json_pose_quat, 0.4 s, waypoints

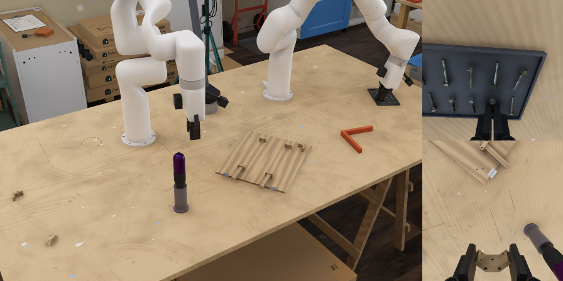R 395 -285 201, 1 0 -100, 94 -33 1, 39. L 337 657 31, -12 -23 -97, 89 -45 0, 2. Camera 1516 -924 983, -71 45 -54, 53 85 0
{"right": {"position": [0.395, -0.285, 0.201], "rotation": [0.003, 0.816, 0.578, 0.002], "gripper": 0.039}, "left": {"position": [0.337, 0.657, 0.031], "rotation": [0.068, 0.844, 0.521, -0.110], "gripper": 0.002}}

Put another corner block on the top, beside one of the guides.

{"right": {"position": [0.404, -0.174, 0.092], "rotation": [0.002, 0.786, 0.618, 0.006], "gripper": 0.030}, "left": {"position": [0.337, 0.657, 0.030], "rotation": [0.069, 0.844, 0.520, -0.111], "gripper": 0.000}}
